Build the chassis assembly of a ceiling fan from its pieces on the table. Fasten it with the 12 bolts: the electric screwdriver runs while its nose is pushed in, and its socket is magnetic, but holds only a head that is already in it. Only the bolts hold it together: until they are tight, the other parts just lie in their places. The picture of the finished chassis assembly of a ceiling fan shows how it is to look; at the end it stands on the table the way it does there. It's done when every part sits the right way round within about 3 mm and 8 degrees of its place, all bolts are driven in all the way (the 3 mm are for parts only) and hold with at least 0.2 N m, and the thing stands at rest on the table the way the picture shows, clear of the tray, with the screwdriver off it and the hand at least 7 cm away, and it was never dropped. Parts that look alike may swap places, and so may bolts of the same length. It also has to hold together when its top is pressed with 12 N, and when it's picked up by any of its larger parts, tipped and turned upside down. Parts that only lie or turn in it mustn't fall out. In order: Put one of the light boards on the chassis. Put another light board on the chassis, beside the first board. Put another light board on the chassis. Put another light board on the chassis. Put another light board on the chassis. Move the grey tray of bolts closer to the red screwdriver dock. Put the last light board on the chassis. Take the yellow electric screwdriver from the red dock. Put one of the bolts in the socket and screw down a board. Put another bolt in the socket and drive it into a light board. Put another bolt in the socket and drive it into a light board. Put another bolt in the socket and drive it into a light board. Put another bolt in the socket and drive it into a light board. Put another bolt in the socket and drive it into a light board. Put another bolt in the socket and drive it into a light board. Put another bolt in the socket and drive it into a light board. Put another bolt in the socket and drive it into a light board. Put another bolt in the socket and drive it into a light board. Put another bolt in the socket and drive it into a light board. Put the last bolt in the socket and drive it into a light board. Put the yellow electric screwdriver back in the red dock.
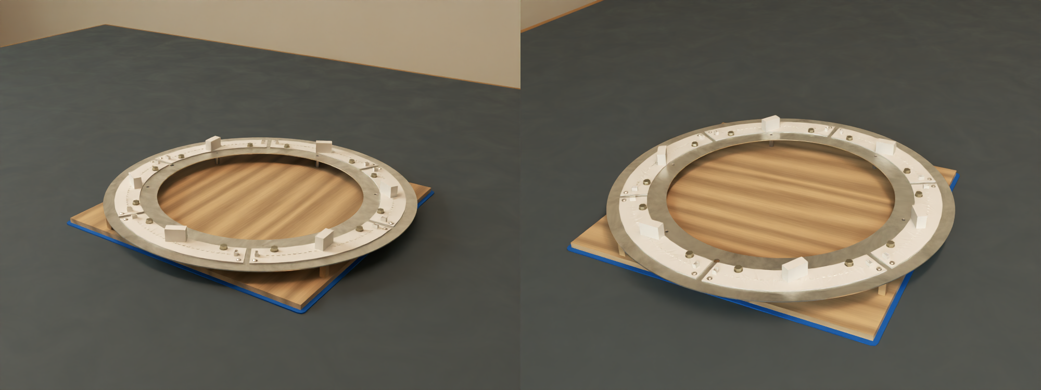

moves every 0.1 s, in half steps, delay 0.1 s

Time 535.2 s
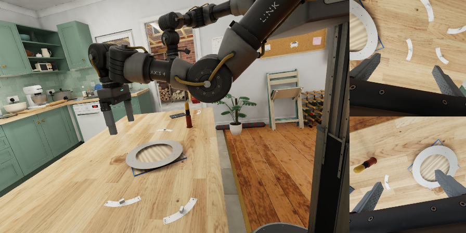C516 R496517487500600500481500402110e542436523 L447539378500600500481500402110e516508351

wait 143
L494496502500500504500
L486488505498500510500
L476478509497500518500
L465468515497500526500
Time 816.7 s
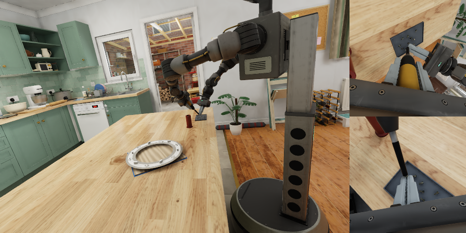C516 R534600584453579462436500577002e614503622 L519577572551576542546436561030e492501484

hold
L506502502
hold
hold
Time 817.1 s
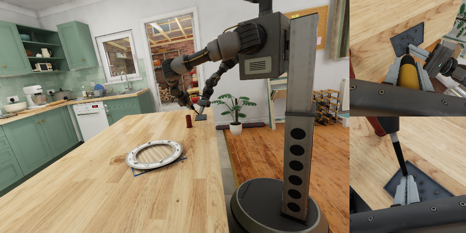C516 R534600585453580462436500577002e614503622 L519577572550576542546436561030e492501484

L502500500
L500498498
hold
hold
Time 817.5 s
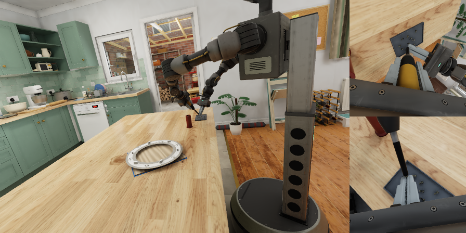C516 R534600584453579462436500577002e614503622 L519577572551576542546436561030e492501484

hold
hold
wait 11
L498498496502500498500
L490496490506500494500
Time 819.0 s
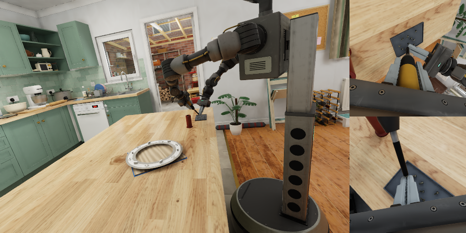C516 R534600584453579462436500577002e614503622 L519577572551576542546436561030e492501484

L485494485508500490500
L481492483508500490500
L486494489
L494496496502500498500
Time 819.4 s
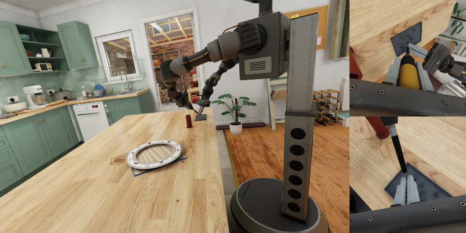C516 R534599584452579461436499577002e614503623 L516576569555570545542430558030e490502479

hold
hold
hold
L500498500
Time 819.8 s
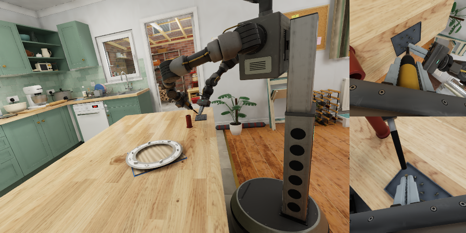C516 R534599584452579461436499577002e614503623 L515576569555570546541429557030e489502478

hold
hold
hold
hold
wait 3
